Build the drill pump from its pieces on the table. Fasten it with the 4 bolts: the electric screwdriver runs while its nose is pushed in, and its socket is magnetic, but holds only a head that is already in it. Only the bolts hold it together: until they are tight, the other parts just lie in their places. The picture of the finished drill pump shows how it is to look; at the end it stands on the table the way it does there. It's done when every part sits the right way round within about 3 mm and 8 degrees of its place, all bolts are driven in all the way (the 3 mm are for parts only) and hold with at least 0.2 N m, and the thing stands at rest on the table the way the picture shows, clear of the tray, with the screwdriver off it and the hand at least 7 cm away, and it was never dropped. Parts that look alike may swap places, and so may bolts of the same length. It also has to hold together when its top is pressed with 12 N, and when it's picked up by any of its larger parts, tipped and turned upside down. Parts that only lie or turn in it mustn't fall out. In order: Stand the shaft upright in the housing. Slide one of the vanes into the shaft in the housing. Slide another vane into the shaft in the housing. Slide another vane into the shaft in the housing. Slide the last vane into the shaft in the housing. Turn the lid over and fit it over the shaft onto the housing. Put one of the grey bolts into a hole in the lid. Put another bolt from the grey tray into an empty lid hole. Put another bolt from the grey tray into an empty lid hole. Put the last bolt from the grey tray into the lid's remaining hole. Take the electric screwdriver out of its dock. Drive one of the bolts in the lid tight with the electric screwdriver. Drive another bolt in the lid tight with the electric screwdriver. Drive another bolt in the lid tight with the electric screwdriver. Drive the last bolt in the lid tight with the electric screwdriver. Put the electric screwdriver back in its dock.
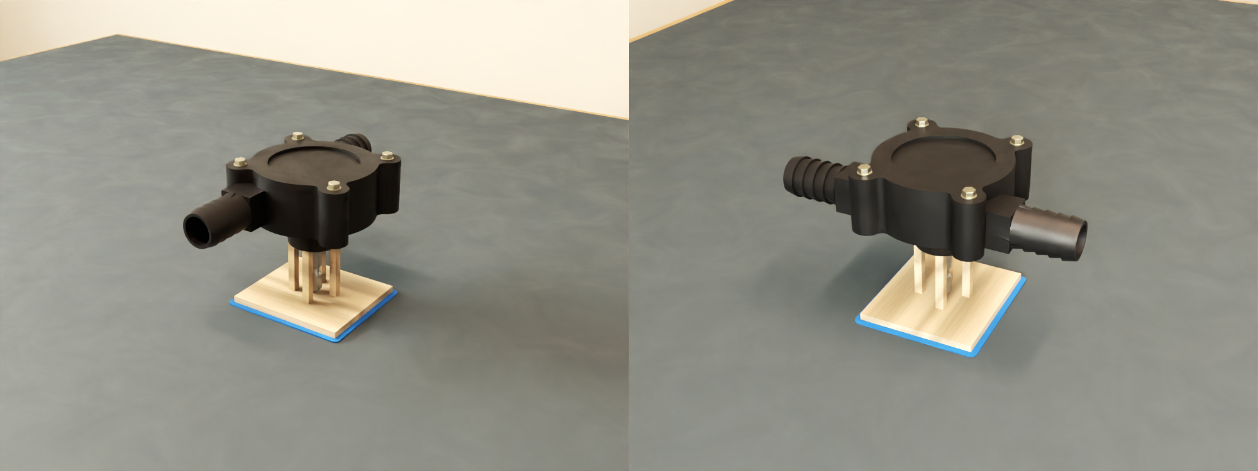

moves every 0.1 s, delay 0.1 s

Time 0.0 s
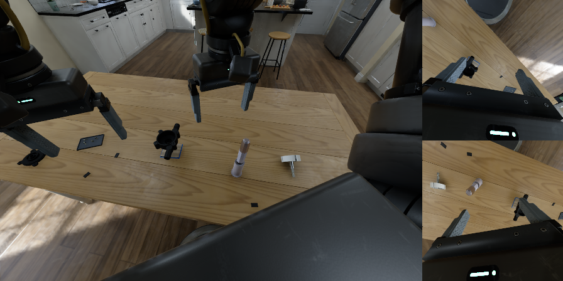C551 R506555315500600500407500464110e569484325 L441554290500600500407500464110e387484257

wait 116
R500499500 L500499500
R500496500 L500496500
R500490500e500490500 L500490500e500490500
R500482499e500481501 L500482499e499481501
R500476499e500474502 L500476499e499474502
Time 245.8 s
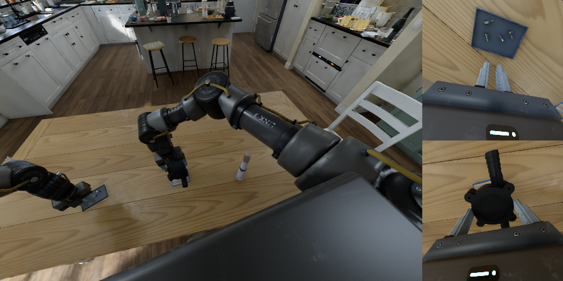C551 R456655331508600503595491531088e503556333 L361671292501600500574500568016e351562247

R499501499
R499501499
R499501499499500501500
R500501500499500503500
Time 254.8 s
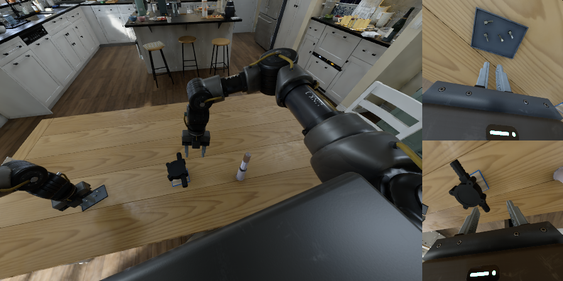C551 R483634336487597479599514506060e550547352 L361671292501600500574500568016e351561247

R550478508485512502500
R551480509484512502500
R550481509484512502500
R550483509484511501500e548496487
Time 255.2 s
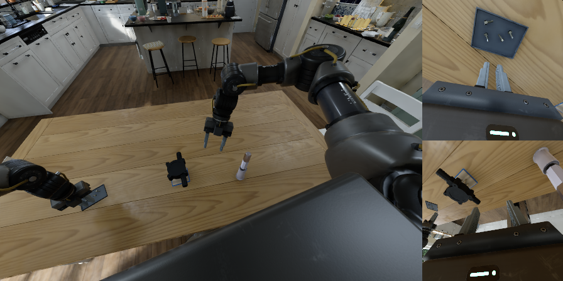C551 R504625339478590463597517485060e577545351 L361670292501600500574500568016e350561246

R550485509484510500500
R550486508484510500500
R550488508484511500500e530495488
R549494508484510499500e520491491
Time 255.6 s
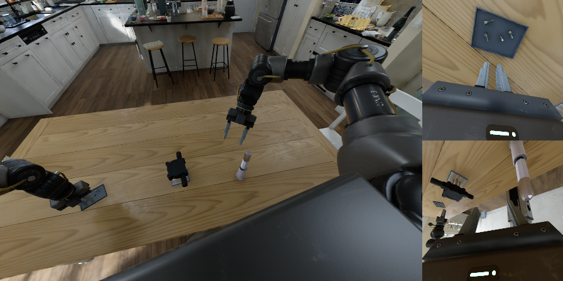C551 R524617343470580448593513467060e595543345 L361669292501600500574500568016e350560246

R545503508485508499500e509492496
R538515507487506499500e500499500
R528525505490505499500
R519537503494503499500
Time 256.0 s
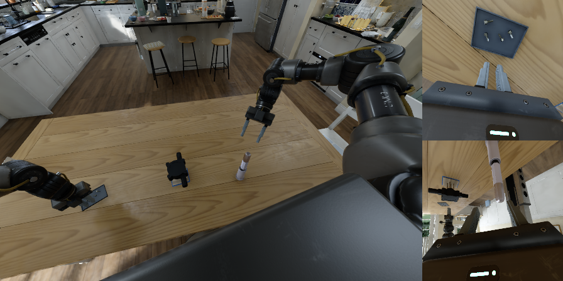C551 R544620347463567435588503453060e600542343 L361670292501600500574500568016e350561246

R510545501497501499500
R505547500
R501540499
R498533497500501500500
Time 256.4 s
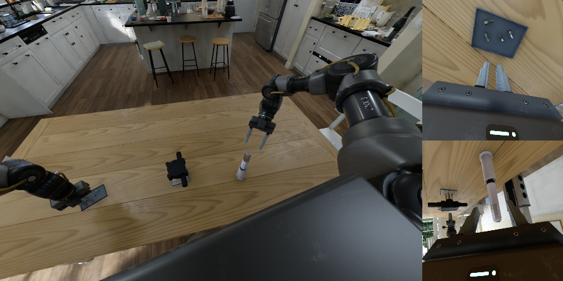C551 R548635347462564433587500451060e596550345 L361669292501600500574500568016e350561246

R494527491
R493522487
R494516487
R495510491
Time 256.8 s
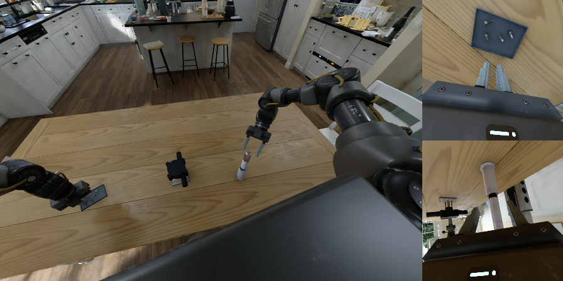C551 R546647344462564433587500451060e595559345 L361670292501600500574500568016e350561246

R497504495
R499501498
hold
hold
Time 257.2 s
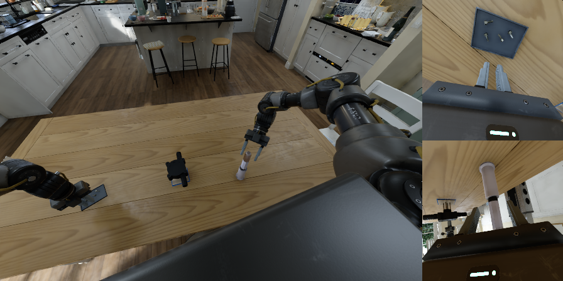C551 R545649342462564433587500450060e596561344 L361670292501600500574500568016e350561246

hold
hold
hold
hold
hold
R500500500
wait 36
L500500500500500500503
L495501502500495499500
L489504504499489497496
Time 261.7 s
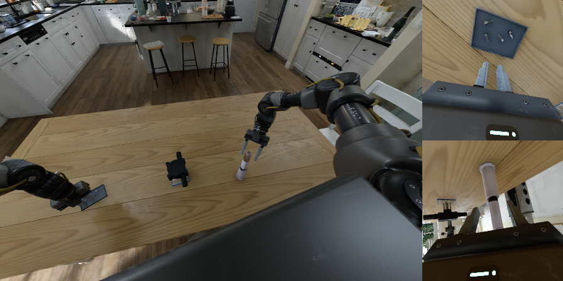C551 R545649342462564433587500450060e596561344 L360670293501600500572499569019e350561246

L477509508497478494500
L466513512494469492500
L466512513494468492500
L475509510495476494500
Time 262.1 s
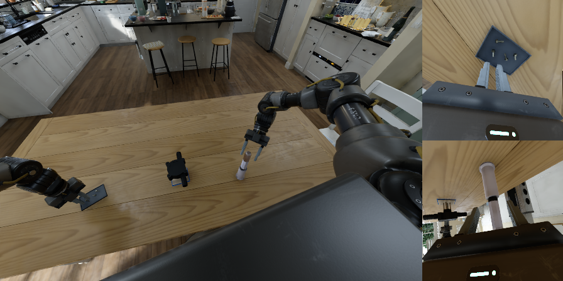C551 R545649342462564433587500450060e596561344 L349674297512599496542499591015e354567252

L486505506497487497500
L495501502499495499500
hold
hold
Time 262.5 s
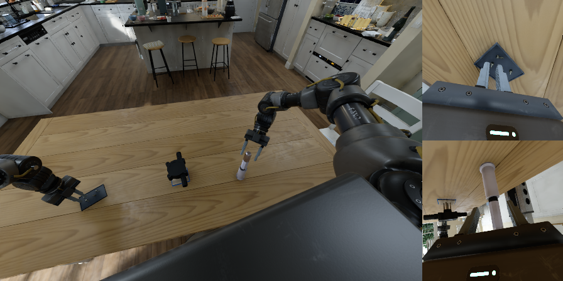C551 R545649342462564433587500450060e596561344 L345675298516599495531500595015e357570256

hold
hold
hold
L500500500
hold
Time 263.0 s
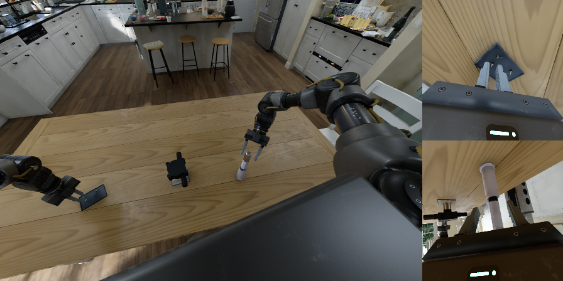C551 R545649342462564433587500450060e596561344 L345675298516599495531500595015e357570256

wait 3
L501501500
L501503499
L501505499
L501505499
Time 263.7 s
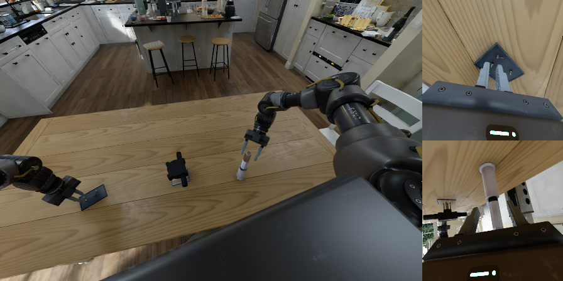C551 R545649342462564433587500450060e596561344 L345676298516599495531500595015e357570256

L502505499
L502505499
L502505499
L501505500
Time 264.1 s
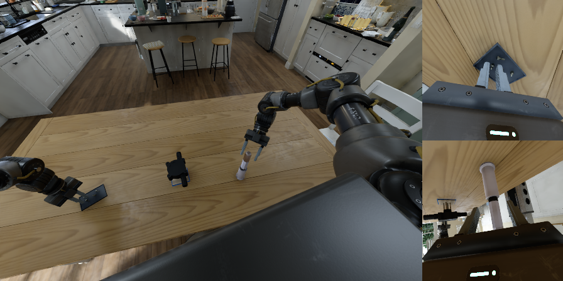C551 R545649342462564433587500450060e596561344 L346678298516599495531500595015e357572256

L500505500
L500505500
L500504500
L500503500
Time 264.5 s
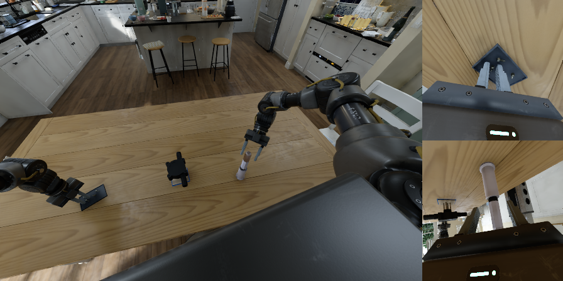C551 R545649342462564433587500450060e596561344 L346680298516599495531500595015e358573257

L500502500
L500503500
L500503500
L500500500
